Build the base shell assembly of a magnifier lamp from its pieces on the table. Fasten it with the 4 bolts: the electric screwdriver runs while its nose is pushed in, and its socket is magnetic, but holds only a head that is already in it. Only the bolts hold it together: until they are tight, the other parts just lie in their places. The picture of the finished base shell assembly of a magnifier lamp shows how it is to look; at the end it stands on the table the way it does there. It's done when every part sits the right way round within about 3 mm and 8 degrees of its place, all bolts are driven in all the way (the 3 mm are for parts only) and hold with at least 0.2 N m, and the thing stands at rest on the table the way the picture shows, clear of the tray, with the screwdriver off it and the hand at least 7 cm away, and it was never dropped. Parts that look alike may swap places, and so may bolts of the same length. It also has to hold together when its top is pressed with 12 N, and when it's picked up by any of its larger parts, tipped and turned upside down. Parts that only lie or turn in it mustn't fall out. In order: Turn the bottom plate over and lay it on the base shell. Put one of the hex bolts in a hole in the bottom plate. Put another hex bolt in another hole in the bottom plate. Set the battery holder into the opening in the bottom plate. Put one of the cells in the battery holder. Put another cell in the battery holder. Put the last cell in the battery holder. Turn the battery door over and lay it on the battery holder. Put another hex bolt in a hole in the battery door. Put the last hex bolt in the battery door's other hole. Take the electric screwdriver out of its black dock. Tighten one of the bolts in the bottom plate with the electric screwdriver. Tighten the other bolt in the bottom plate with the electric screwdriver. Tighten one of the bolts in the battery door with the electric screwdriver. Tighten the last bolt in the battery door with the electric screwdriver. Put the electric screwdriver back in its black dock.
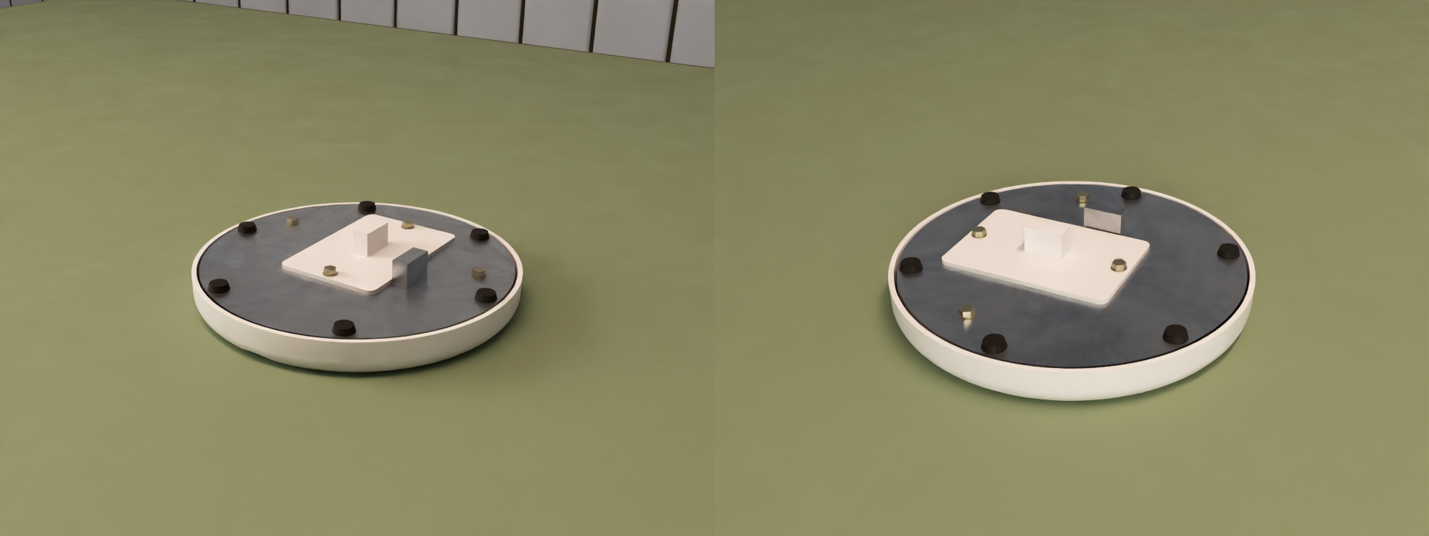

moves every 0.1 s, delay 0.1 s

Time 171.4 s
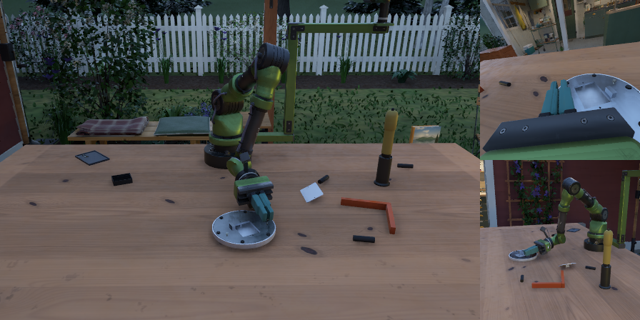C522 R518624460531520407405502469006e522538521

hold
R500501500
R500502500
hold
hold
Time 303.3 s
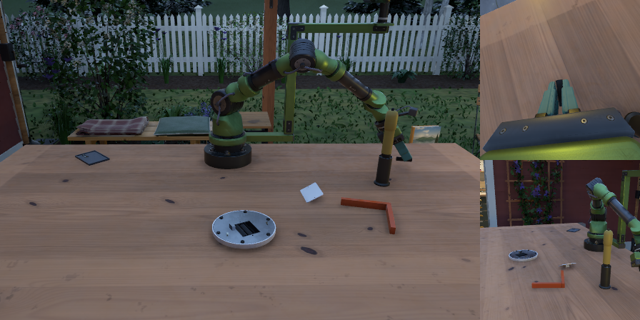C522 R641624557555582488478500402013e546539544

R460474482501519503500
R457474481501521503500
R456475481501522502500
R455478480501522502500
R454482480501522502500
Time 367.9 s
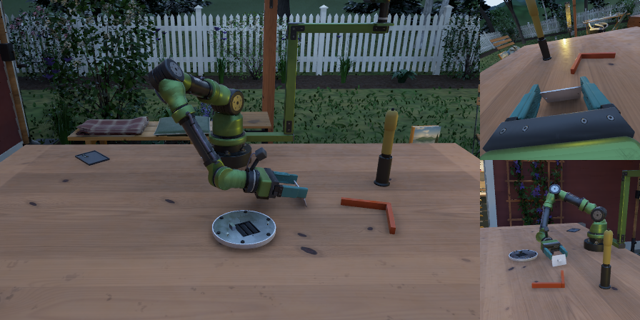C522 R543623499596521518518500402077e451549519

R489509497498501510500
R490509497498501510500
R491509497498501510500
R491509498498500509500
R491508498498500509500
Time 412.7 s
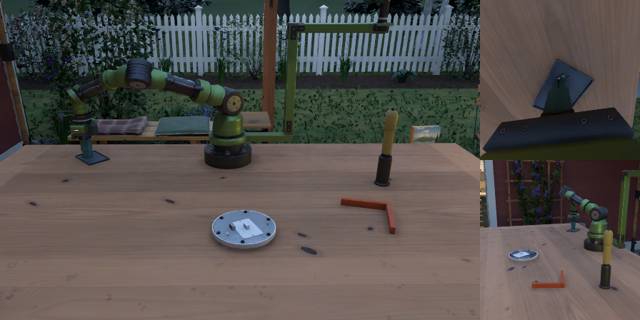C522 R363634583500600500510500599002e426552544

hold
R500500500500500500508
hold
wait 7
R500500500500500500517
hold
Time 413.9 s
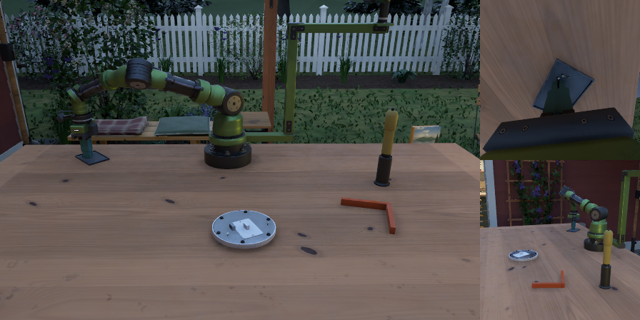C522 R363634583500600500510500599002e426552544

hold
hold
hold
hold
hold
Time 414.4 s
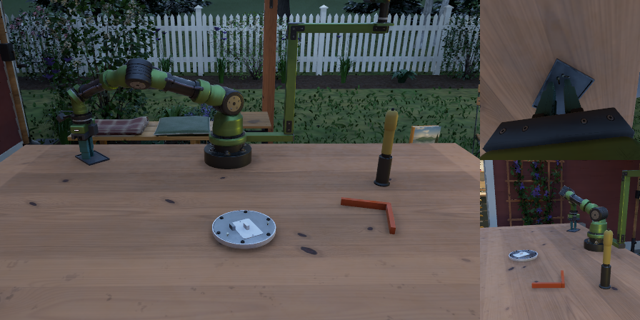C522 R363634583500600500510500599019e426552544

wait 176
R500500500500500500497
R500500500500500500508
hold
R500500500500500500497
hold
hold
hold
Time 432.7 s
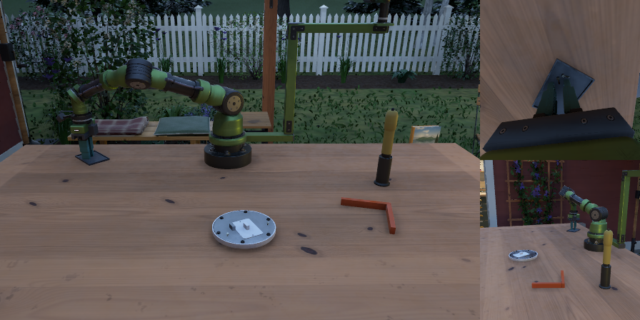C522 R363634583500600500510500599017e426552544

R500500500500500500497
hold
R500500500500500500497
hold
R500500500500500500497
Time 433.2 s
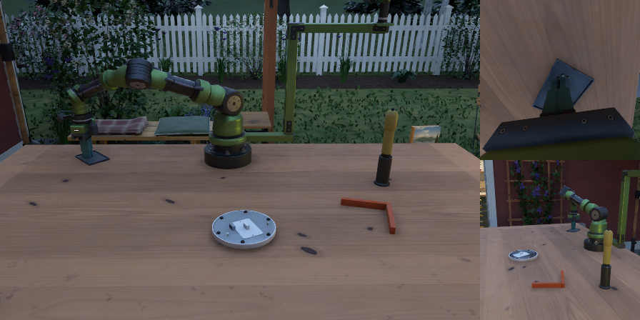C522 R363634583500600500510500599004e426552544

hold
hold
hold
hold
R500500500500500500508
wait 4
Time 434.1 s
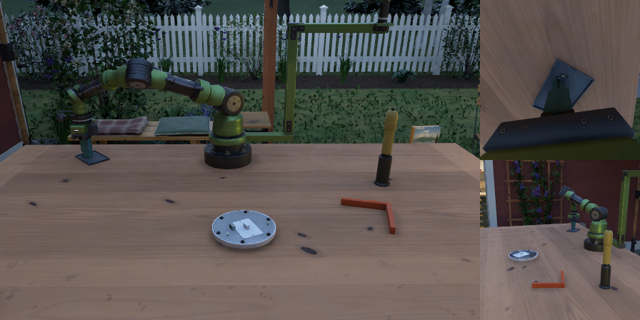C522 R363634583500600500510500599002e426552544

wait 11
R501500500
R505500499
R509500499
R510500499
R511500498
R511499497
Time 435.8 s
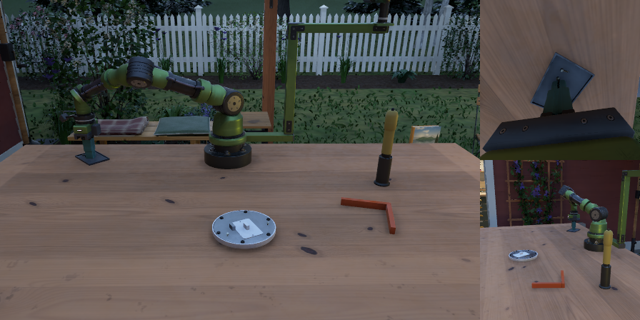C522 R366634583500600500510500599002e428550543

R510499498
R509500499
R507500499500500500515
R503500500500500500511
hold
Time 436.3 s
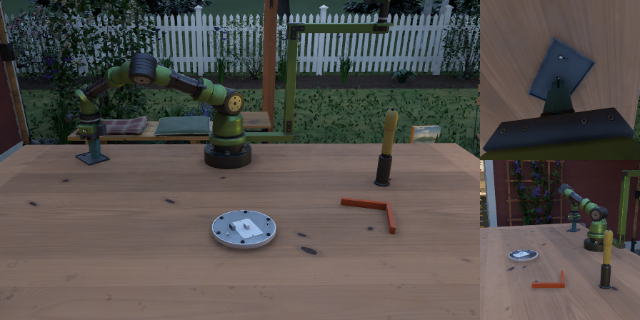C522 R371634582500600500510500599002e431548540

hold
hold
hold
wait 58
R496500500
R491500501
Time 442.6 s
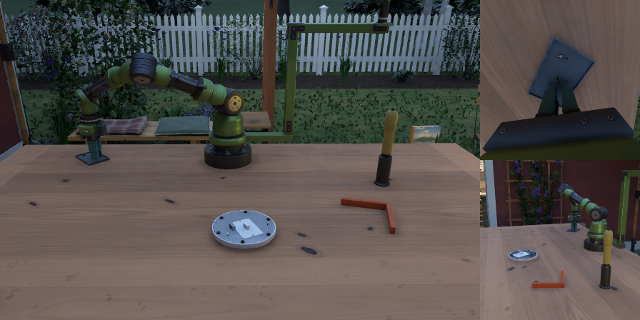C522 R371634582500600500510500599013e431548540

R488500501
R487500502
R488499501
R490499502
R493499500
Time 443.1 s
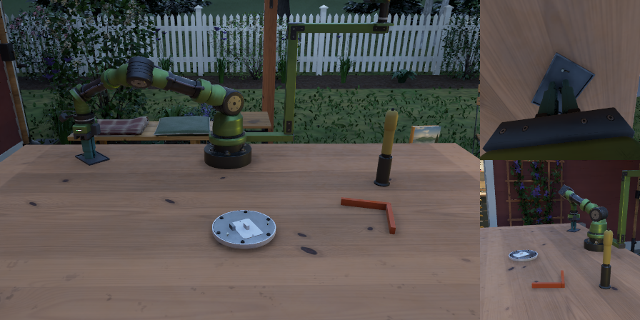C522 R365633582500600500510500599013e427551543

hold
hold
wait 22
R500501500
R500502500500500500497
R500502500500500500508
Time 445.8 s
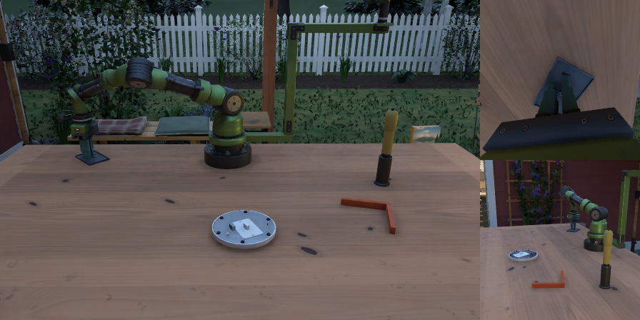C522 R364634582500600500510500599013e427551544

hold
hold
R500500500500500500497
hold
hold
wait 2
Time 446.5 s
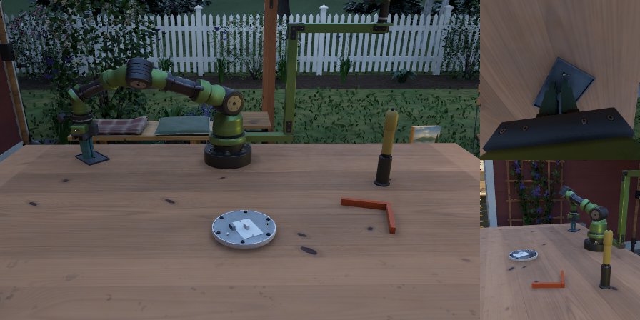C522 R364634582500600500510500599011e427552544

R500500500500500500497
hold
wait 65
R500499500
R500491500
R501484498499499500500
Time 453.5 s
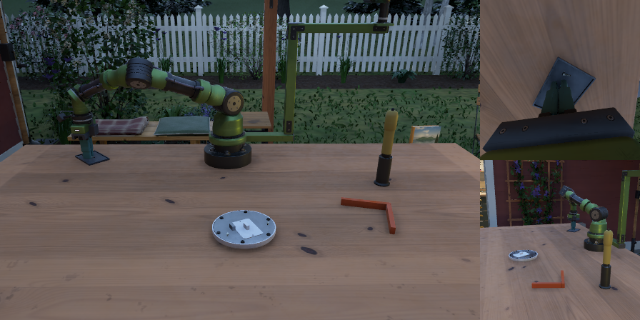C522 R364634582500600500510500599006e427552544

R505482491497496500500
R510486483495492500500
R515492472492488499500
R521498463489485499500
R525501458487482500500
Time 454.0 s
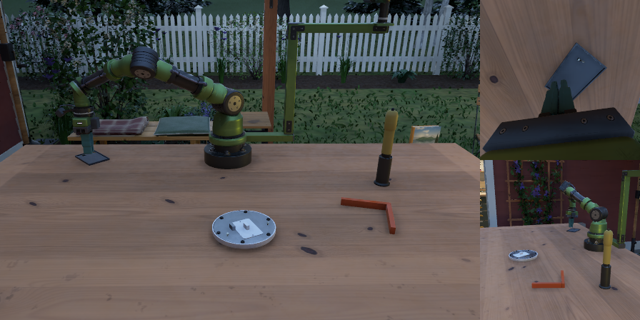C522 R369627573501600491497509600006e431544543

R527500455486481500500
R528499454486481500500
R529499455486481501500
R530498456485481501500
R532497457485482501500
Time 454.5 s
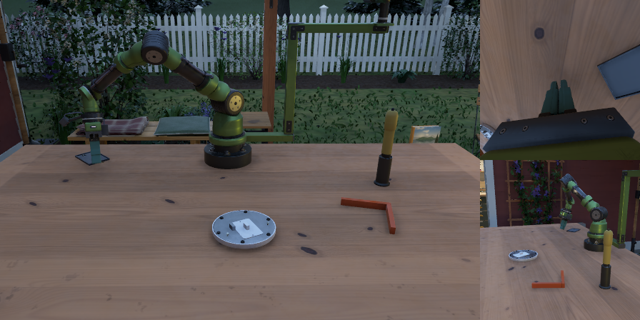C522 R382627552506595470466530589006e440533542

R533497457486482501500
R534497458486483502500
R535496460486483502500
R536496462485484503500
R537496462485484503500
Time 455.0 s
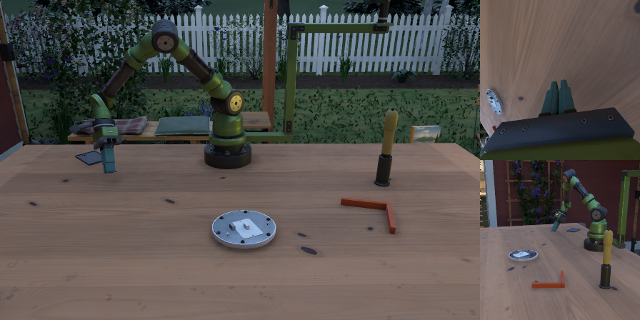C522 R402625527518584448437550559006e447525544

R538496463486484503500
R539496464486485503500
R539496465485486504500
R540496466485486504500
R540496467485486504500
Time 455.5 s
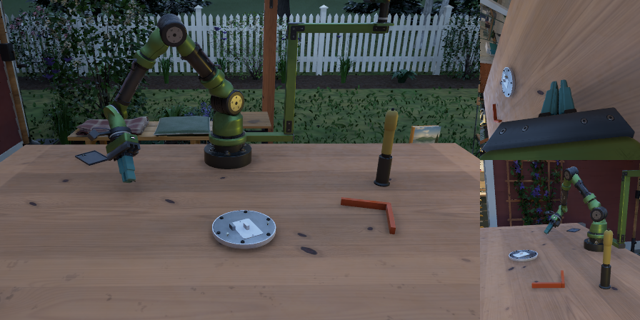C522 R420623509528571435423556528006e452521545

R541496468485487504500
R542495469486488504500
R542495470486488505500
R542495471485488505500
R543495472485489505500
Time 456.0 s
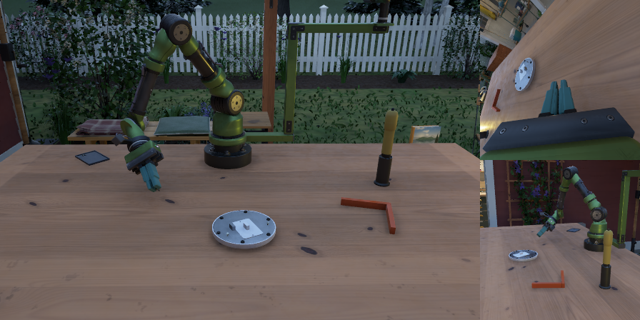C522 R445621491540553426415551490006e455521543

R544495473485490505500
R545496474486490505500
R546496475486491506500
R546496477485491506500
R546496478485492506500
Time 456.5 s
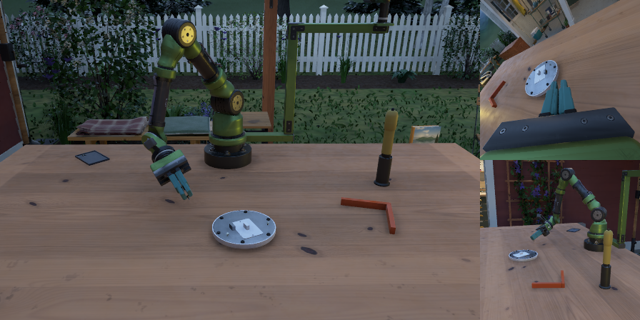C522 R466618478549539422414538465006e458522537

R546497479486493506500
R546497481487493507500
R542497483488494507500
R536498485489495506500
R529501489491496504500
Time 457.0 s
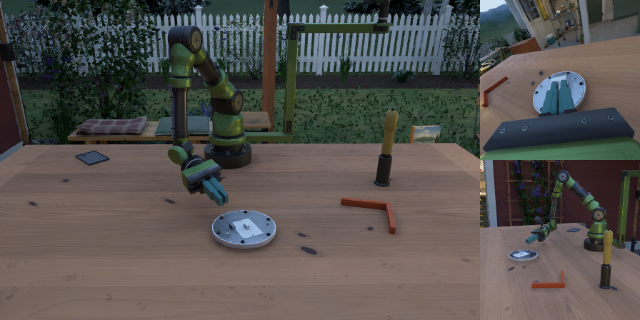C522 R492616466556524421417515446006e464526529

R522505492494497503500
R514510495496498502500
R508513497497499502500
R504513499
R501510500
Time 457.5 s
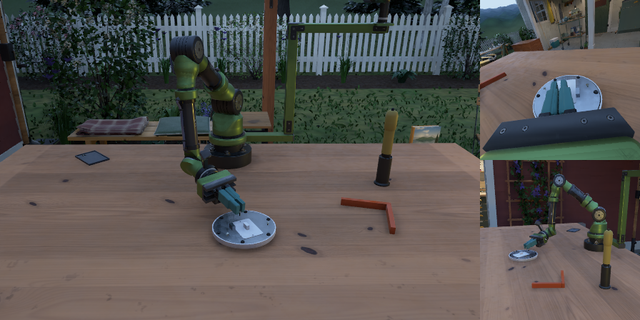C522 R501621463559520421419505441006e465532522

R500505500
hold
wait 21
R500501500
R499502499
R499503499
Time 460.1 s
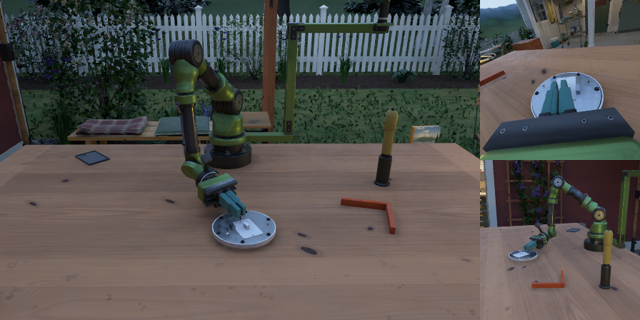C522 R501623463559520421419505441006e465535520

hold
R500502500
R500502500
R500502500
hold
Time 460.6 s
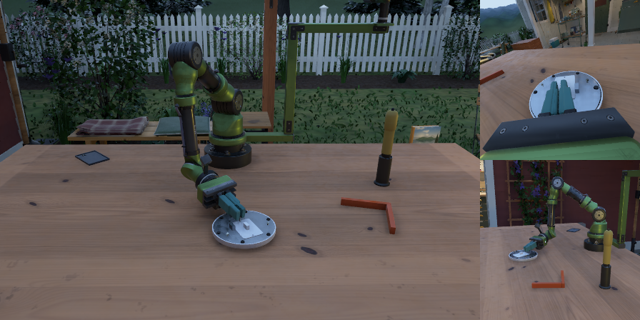C522 R501624462559520421419505441006e464536520

R500501500
hold
hold
hold
hold
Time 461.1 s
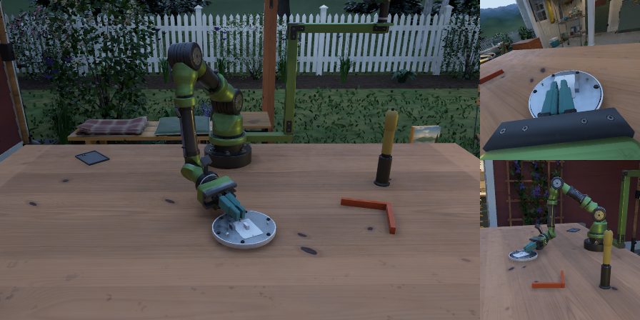C522 R501625462559520421419505441006e464536519

hold
hold
hold
hold
hold
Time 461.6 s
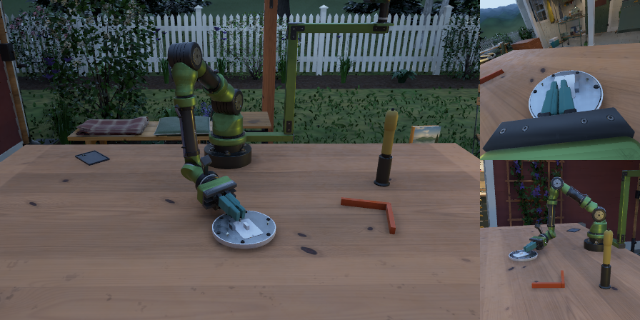C522 R501625462559520421419505441006e464536519

hold
hold
hold
hold
hold
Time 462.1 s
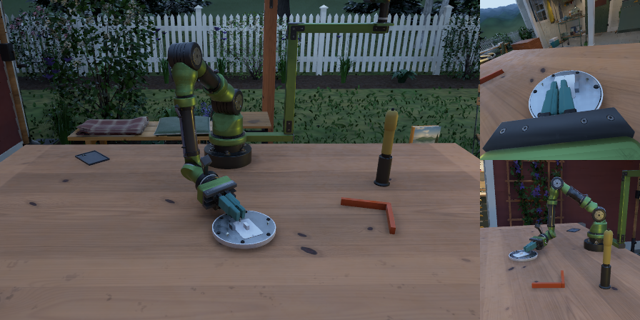C522 R501625462559520421419505441006e464536519

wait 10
R501501501
hold
R500502500
R500503499
R500503500
R500502500
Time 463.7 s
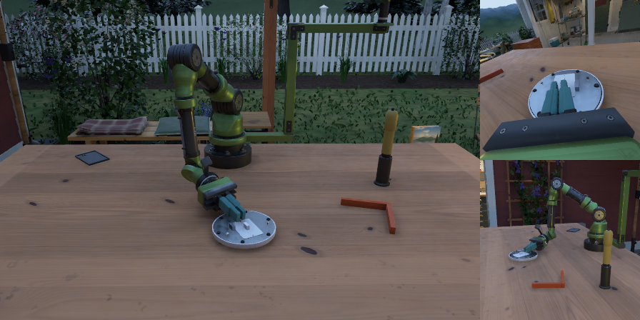C522 R501626463559520421419505441006e464537519

hold
R499501500
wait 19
R500501500500500500507
hold
hold
hold
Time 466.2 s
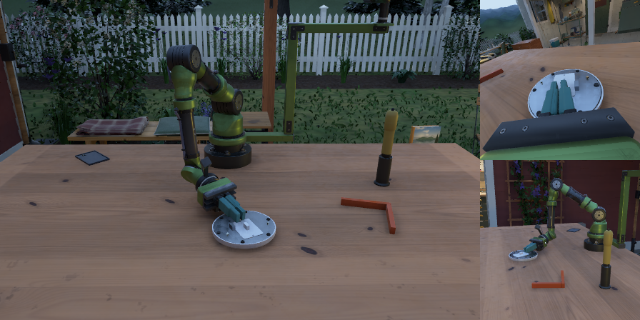C522 R501626463559519421419505441006e463538519

hold
hold
hold
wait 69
R500498501
R499492502
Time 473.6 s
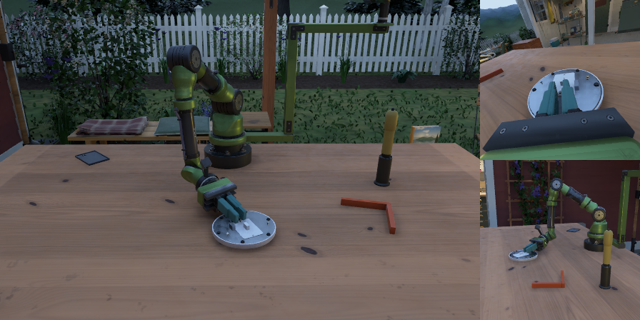C522 R501626463559519421419505441013e463538518

R497486503501500500500
R492482505502501499500
R485483508503503497508
R475490510506506494500
R466496511510508492500
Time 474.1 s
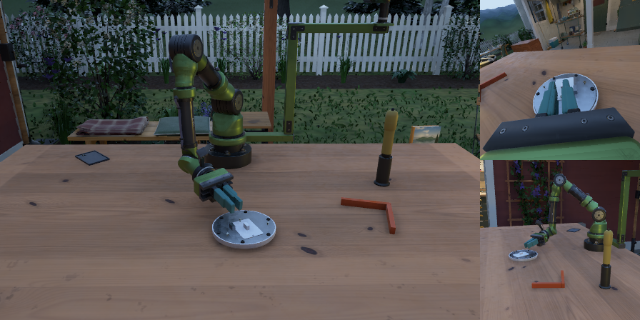C522 R498619465557521421418508443013e464531524

R457500514512510490500
R453500516513511488500
R451501518514512488500
R451501519514512489500
R452502520514512489500
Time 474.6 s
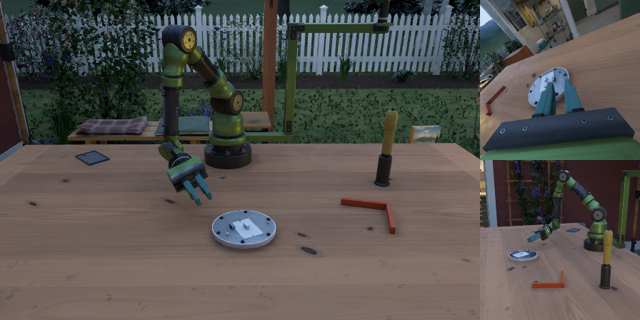C522 R478618472548527417414532461021e459526533

R453502521514513489500
R454503522514513489500
R454503524514513489500
R454503526514513489500
R455503528514513489500
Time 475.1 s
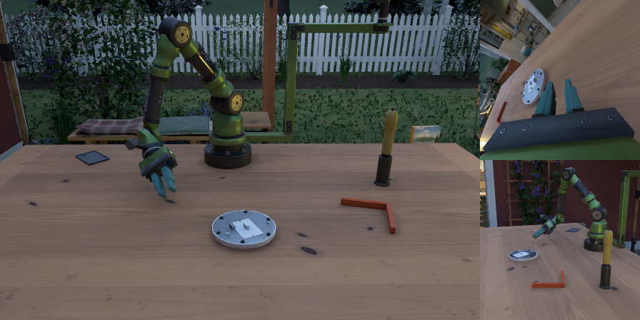C522 R452620483535541416417556492021e455522541

R456503528514513490500
R457503529514514490500
R457503531515515490500
R458504532515515490500
R459504534514515490500
